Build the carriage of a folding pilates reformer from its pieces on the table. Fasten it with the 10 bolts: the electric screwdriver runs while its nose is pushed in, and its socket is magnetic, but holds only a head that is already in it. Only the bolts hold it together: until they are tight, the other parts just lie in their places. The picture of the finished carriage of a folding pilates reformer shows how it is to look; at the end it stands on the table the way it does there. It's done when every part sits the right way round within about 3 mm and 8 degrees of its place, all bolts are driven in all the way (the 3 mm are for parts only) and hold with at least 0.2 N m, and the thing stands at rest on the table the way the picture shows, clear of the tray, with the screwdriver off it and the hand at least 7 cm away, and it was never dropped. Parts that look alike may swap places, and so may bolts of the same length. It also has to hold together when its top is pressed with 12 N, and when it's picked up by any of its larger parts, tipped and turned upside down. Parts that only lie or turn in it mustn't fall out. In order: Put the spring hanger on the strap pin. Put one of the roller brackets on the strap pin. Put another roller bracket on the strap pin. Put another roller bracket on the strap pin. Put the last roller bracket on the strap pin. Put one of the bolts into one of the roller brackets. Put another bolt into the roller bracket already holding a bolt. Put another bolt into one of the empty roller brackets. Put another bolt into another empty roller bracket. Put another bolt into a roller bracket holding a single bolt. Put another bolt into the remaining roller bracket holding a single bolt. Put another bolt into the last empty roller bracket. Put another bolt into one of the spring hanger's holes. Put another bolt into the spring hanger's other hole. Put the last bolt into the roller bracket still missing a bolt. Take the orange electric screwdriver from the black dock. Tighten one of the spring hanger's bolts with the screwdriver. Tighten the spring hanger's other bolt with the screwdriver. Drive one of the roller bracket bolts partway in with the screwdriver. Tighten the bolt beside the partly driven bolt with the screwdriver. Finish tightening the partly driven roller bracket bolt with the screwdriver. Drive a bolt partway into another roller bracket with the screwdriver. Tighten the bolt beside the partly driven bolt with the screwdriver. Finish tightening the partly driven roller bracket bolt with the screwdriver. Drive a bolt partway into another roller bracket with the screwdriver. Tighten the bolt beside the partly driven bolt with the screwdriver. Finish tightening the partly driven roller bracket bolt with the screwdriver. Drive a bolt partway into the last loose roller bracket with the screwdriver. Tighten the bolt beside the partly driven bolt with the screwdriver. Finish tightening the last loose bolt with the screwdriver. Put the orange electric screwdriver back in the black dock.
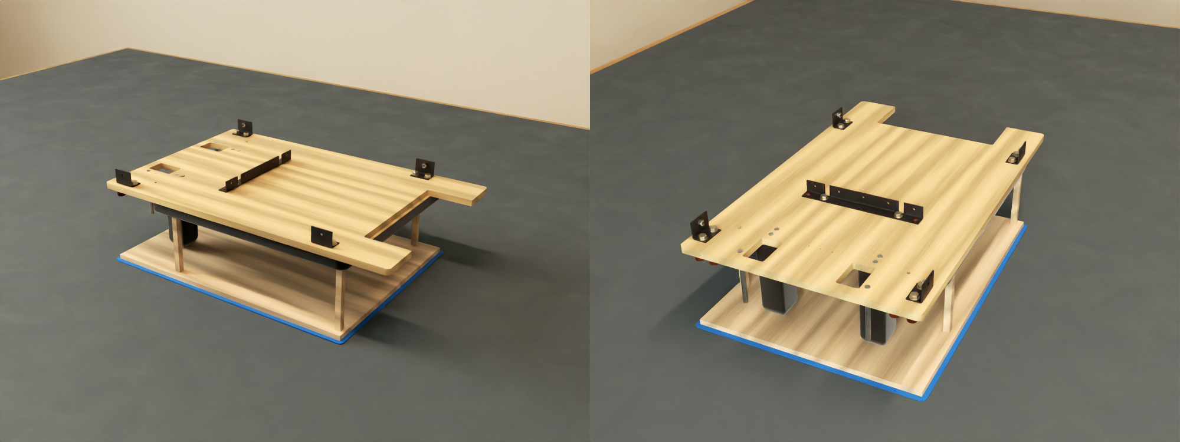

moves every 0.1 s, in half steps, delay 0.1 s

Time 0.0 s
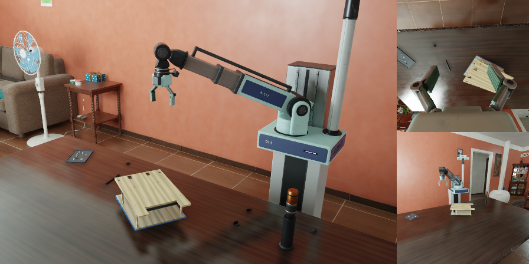C520 R461615654499600500583501444096e484567658

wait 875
R500496500
R500484500
R500468500
R500452500
R500436500e500434500
R500426500e502420500
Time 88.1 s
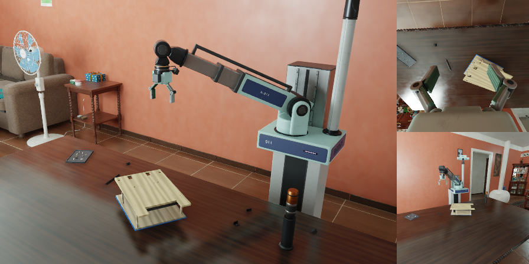C520 R461609654499600500583501444096e483561658

R500416500e502410500
R500414500e502406500
R500414500e502404500
R500418500e502408500
R500426500e504414501
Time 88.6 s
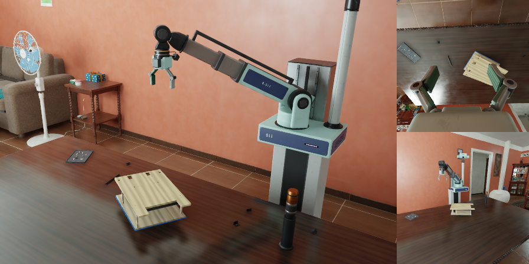C520 R461592654499600500583501444096e483544658

R500436500e504426501
R500452500e504440501
R500470500e504456501
Re504474501
hold
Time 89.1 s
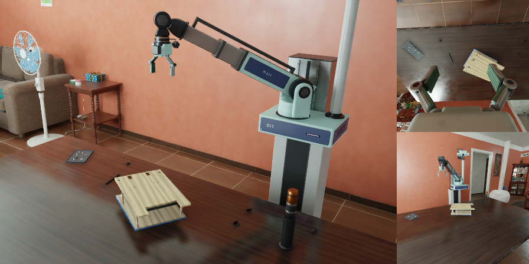C520 R461582654499600500583501444096e483535658

hold
hold
hold
R498498500
hold
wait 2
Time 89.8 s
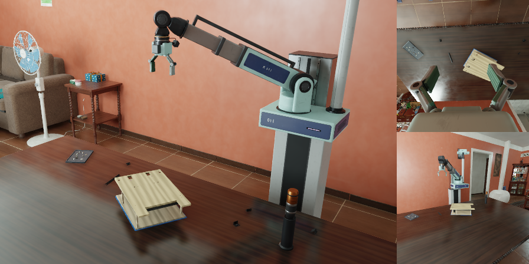C520 R461581654499600500583501444096e483534658

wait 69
R498502500498504500500
R496504499498512502500
R488512498493526503500
R481526494489542504500
R469546492483560503500
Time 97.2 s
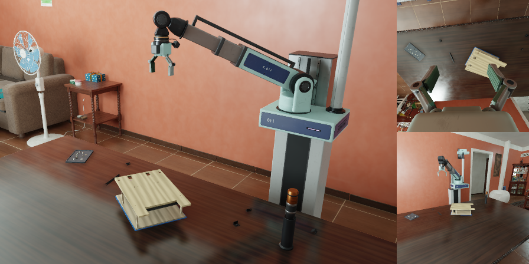C520 R460583654498600497576500435096e483536659

R459566488479572502460
R452582485478582500460
R448592484476584499460
R446598482474586497460
R444600483472584495468
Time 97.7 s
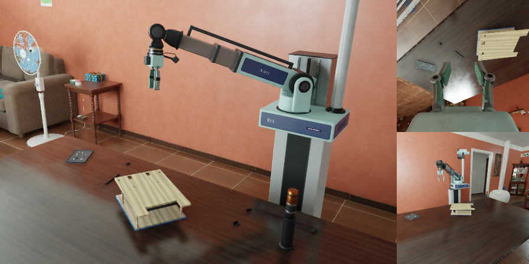C520 R451597651493599486537489408048e478546662

R445604481471584492500
R445606481469584490500
R445612481470584488500
R444616483468586486500
R442624483465586481500
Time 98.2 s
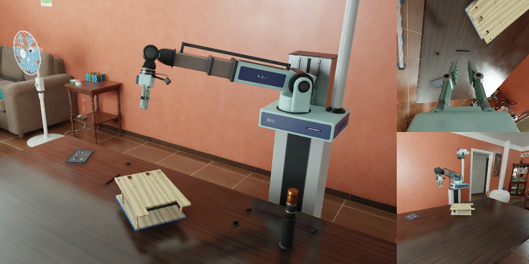C520 R440618647487595472479470407021e472566666

R442630485461588478500
R440628485460588474500
R440624483460584474500
R442618483461580472500
R446616484461576470500
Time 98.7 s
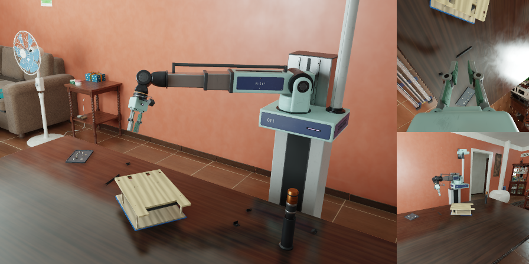C520 R428643643481588457427458446021e464591670

R446616484461574468500
R446618484460572466500
R448622484458570464500
R452624485456568461500
R456618487458564462500
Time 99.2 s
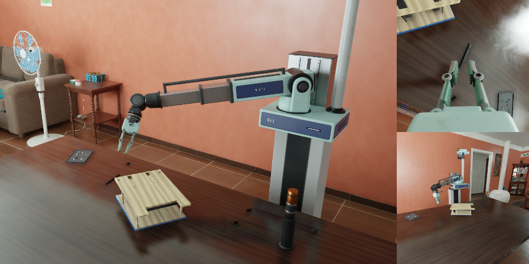C520 R416670639476579443404474505021e455621673

R459604490462558464500
R469582494471546472500
R480558496479532480500
R490534498488518488500
R496516499493510493500
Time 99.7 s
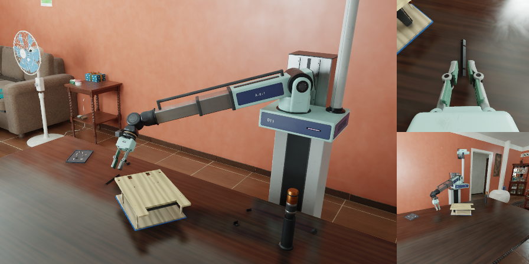C520 R410686637472572436407497537021e451638675

hold
hold
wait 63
R498502500
R498506500
R498508498
